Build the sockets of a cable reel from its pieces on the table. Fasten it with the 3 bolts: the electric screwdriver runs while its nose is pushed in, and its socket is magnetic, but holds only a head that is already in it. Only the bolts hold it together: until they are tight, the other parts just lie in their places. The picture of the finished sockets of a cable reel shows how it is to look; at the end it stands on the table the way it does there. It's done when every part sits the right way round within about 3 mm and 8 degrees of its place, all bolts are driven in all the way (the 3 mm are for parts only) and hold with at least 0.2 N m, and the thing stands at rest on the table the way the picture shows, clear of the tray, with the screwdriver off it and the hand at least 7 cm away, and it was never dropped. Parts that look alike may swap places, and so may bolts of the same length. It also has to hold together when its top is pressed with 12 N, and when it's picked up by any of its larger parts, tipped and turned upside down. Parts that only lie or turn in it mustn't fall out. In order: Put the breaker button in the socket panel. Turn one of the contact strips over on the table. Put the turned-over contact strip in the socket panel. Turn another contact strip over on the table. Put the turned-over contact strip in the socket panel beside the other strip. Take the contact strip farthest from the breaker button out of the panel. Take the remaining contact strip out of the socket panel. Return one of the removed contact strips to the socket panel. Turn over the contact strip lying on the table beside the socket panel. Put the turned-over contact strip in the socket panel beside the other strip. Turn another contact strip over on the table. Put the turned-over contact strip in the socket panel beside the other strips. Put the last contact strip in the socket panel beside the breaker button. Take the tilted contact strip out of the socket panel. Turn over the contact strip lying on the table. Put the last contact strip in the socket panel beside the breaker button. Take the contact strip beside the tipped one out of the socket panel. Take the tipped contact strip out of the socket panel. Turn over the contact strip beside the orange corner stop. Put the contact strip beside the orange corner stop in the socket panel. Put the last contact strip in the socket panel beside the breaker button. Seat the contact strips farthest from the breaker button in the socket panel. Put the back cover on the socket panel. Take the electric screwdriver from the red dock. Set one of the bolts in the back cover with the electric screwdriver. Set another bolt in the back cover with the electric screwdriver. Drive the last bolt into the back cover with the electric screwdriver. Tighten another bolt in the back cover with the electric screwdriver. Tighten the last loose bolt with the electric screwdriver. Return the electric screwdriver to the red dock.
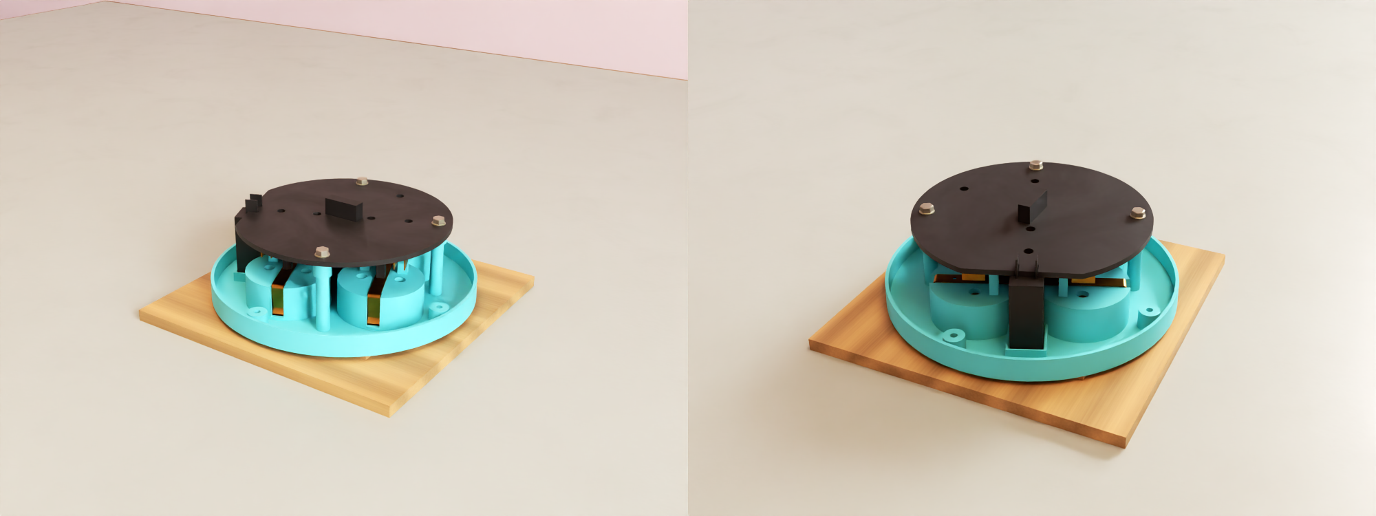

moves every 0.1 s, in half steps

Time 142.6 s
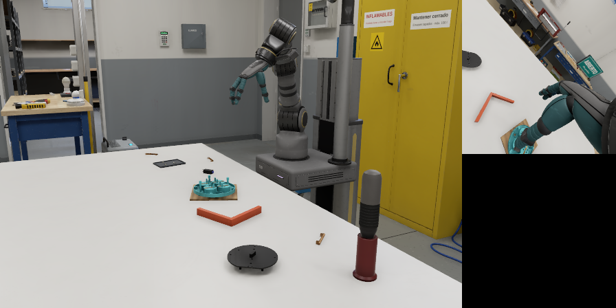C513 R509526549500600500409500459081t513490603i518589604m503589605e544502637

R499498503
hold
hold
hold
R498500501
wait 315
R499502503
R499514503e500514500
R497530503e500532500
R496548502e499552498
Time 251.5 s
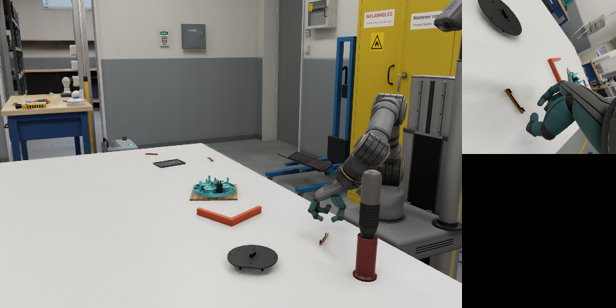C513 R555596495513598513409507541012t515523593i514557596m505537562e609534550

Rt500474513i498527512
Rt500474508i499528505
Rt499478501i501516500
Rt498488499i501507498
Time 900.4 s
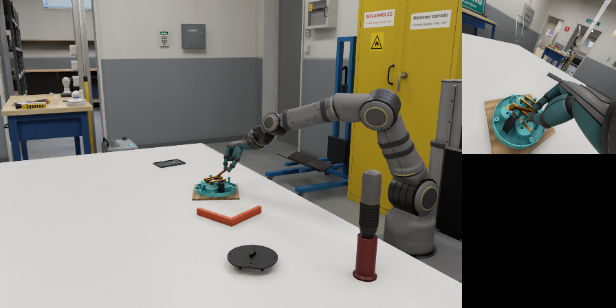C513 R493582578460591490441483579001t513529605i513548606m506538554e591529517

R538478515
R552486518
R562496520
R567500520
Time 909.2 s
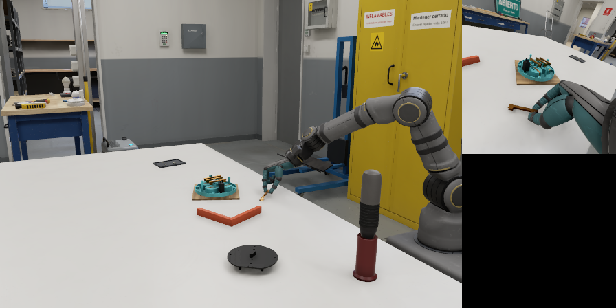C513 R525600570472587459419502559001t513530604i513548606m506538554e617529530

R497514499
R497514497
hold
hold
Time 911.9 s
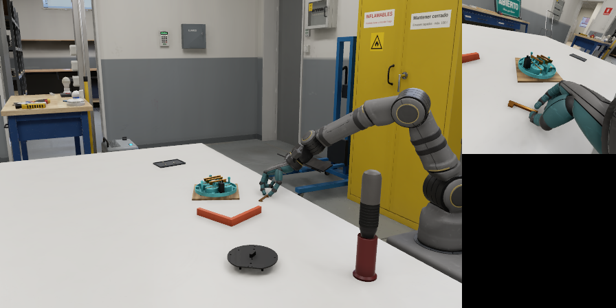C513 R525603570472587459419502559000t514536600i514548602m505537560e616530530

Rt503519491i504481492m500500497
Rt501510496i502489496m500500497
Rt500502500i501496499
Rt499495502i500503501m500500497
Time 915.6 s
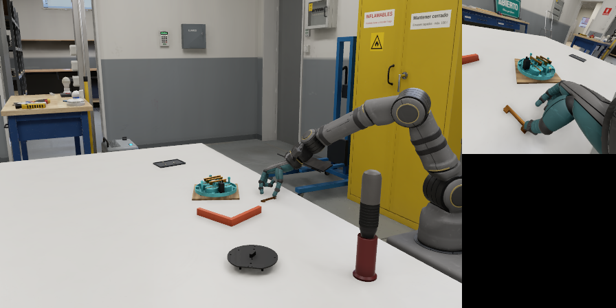C513 R525602570472587459420502559022t511514605i513560605m505536562e616530530

hold
Rt496493499
hold
Rt497494500
Rt497495500
Rt498497500
hold
Rt498498500
Rt498499500
R499498498
R501488497t499500501
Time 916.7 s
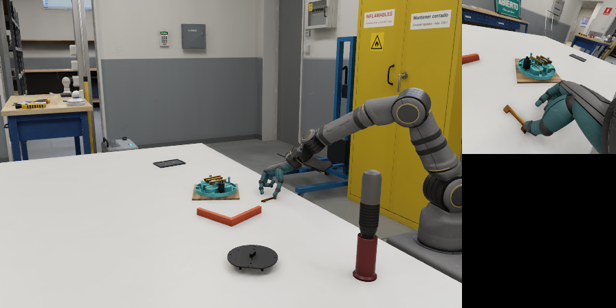C513 R525602570472587459419502559021t511514604i513560605m505536562e616530530

R501480497507500497500t499500501
R500476496522502491500t500502500
R500478496537504485500t502503499
R500482496546504481500t502503499e506500446
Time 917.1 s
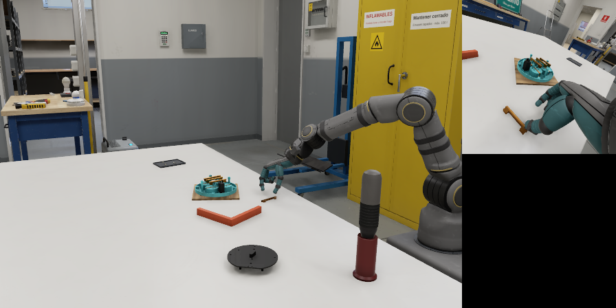C513 R525598570477593471420499560019t512517604i513560605m505536562e618529528

R500486496550504480500
R498490494552504479500
R498490494546504481500
R498492496539504484500
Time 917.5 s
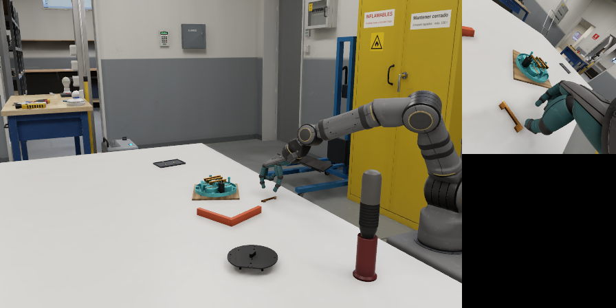C513 R526597570487599498421491561018t512518604i513560605m505536562e617531516

R499494498526502489500
hold
R498500501506500498500
hold
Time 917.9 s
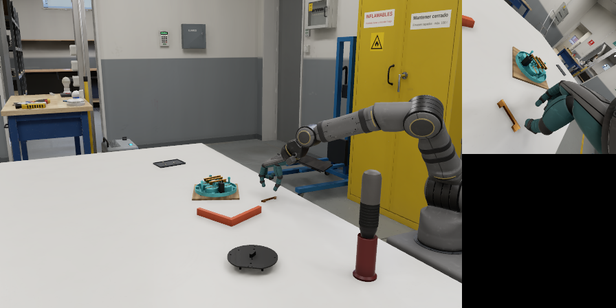C513 R526596570491599507421488560018t512518604i513560605m505536562e616533511

hold
R500500500
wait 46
Rt500498501i499504501
Rt500490502i499513502
Rt500480501i500522500
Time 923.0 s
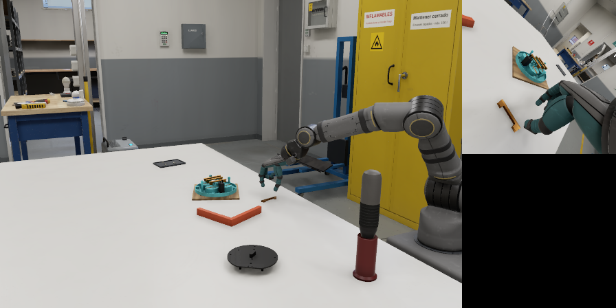C513 R526596570491599507421488560025t512514605i512566607m505536562e615533510

Rt501476498i501522497
Rt501482497i501515497
Rt500490498
hold
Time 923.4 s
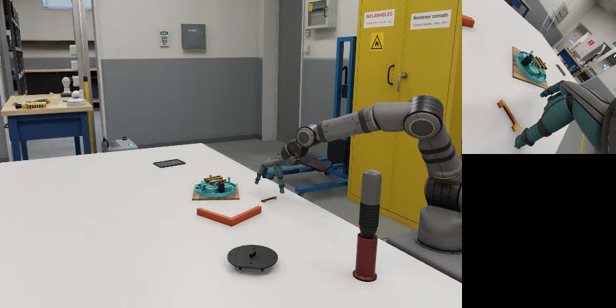C513 R526596570491599507421488560059t513491604i513589604m505536562e615533510

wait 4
Rt500504501i500499500
R506500498500508500500t500509500i500494502
R514500492500516500500t500513495i500489497
R521500483500528500500t500514488i500485490
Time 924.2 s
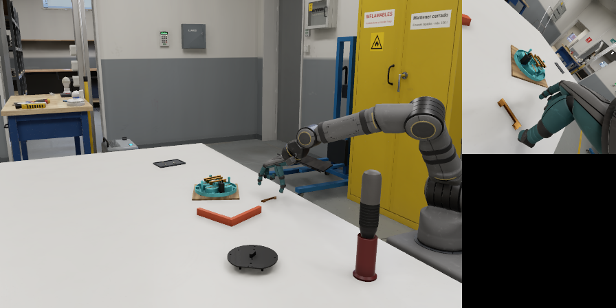C513 R527597570491599507424488564043t513502602i513578604m505536562e616534508

R526498479502536499500t500511488i500488487
R522498480502536499500t500510492i500491490
R517498484502528499500t501511496i501490495
R509498490500516500500t501509498i501490498
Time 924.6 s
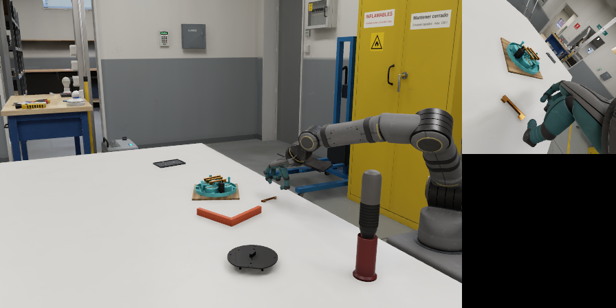C513 R531596567492599509438488577022t513515591i513564592m505536562e615539498

R505498496500508500500t501510499i501490500
Rt500504499i500498499
Rt500507497i501492496m500500498
Rt502515494i503485492m500500497
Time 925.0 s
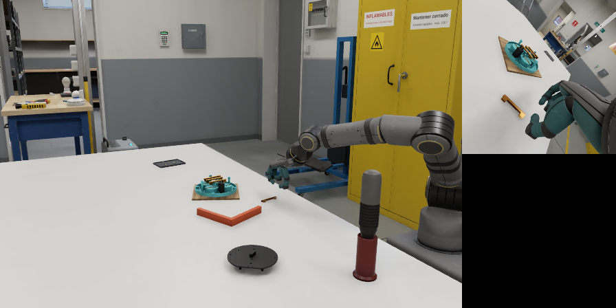C513 R531596566493599510439488579009t514524589i515554589m505536561e615541496

Rt503519492i504482491
Rt502516493i502486494m500500497
Rt501510497i501492500m500500497
Rt499490504i498508506m500500502
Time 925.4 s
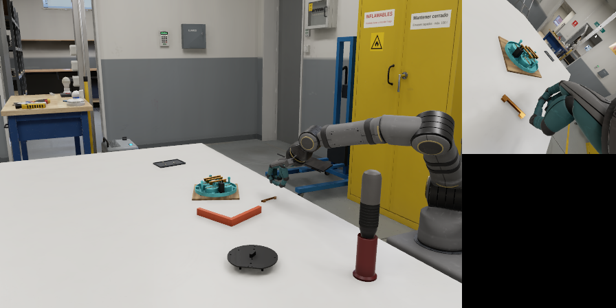C513 R531596566493599510439488578000t516535587i517544587m505536558e615541496

Rt499490504i498509505m500500505
hold
Ri499504501
hold
Rt500499500
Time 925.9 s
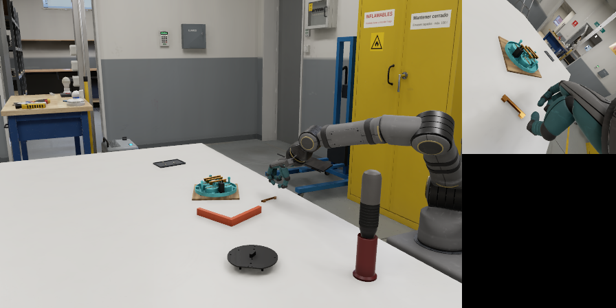C513 R531596566493599510439488578007t515525590i515554591m505536563e615541496

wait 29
R497510499
R494524500
R491538499
R490546497
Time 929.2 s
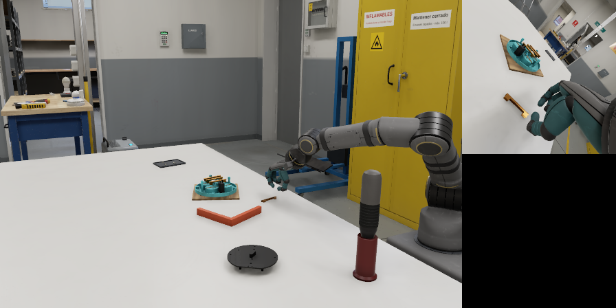C513 R531599566493599510439488579007t515525590i515554591m505536563e614541496

R491544495
R496536495
R498522496
hold
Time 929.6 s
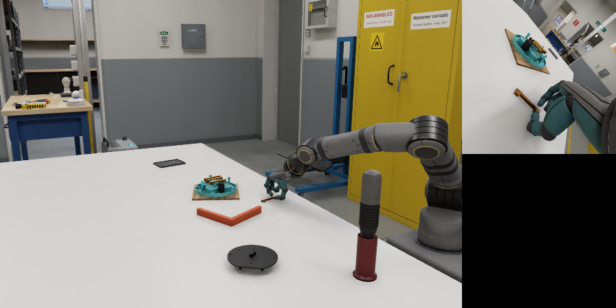C513 R530606565493599510439488578007t515525590i515554591m505536563e612543496

R500504500
hold
hold
hold
Rt500499501
hold
hold
hold
hold
R498500501
hold
hold
Rt500499501
hold
R500502500
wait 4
Re502494506
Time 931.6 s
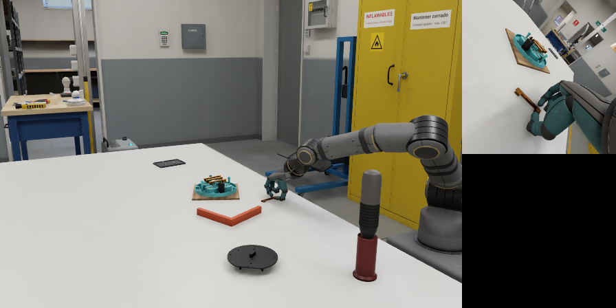C513 R530606565493599510439488578007t515525591i515554591m505536563e612543496

hold
hold
Rt500498501
hold
hold
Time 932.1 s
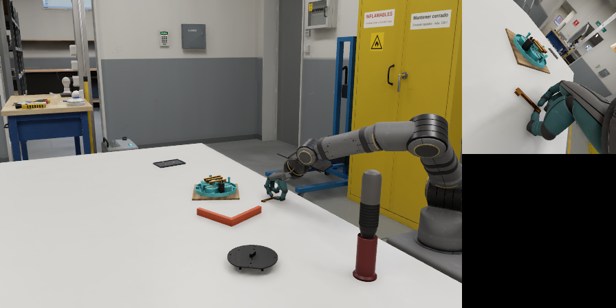C513 R530606565493599510439488578008t515525590i515554591m505536563e612542497

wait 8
Rt500497501
hold
hold
hold
R500502504
R497502508
R495502509
R495504509t499499501
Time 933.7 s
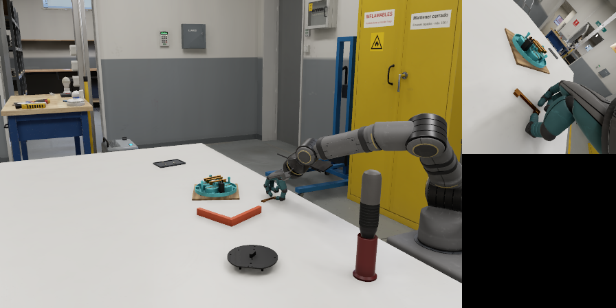C513 R529606566493599510439488578010t515523591i515554591m505536563e612542497

R495504509
hold
R496502506t499501500
R496502506
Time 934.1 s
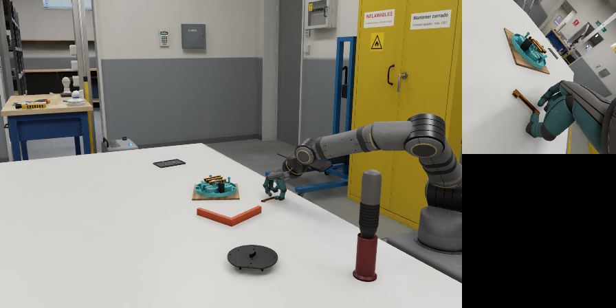C513 R529606567493599509439488578009t514523591i515554591m505536563e611542498

R496500506t500502500
R496496506
R498494505t500502499
R498494505
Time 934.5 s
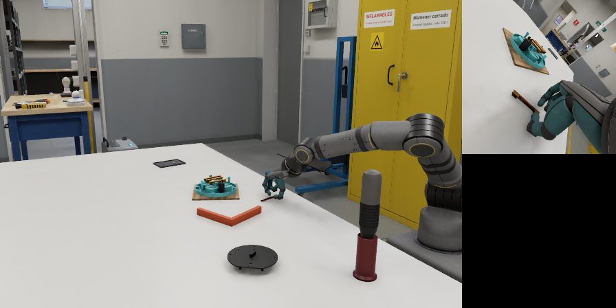C513 R528605568493599510439488578007t514525590i515554591m505536563e611542498

R498494505t500501500
R498494505t500500501
R497494503
R497494503
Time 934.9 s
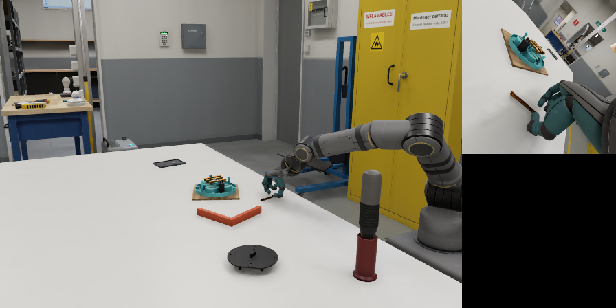C513 R528604568493599510439488578007t514525591i515554591m505536563e611542499

R497494503
R495496504
R495496504
R495498504
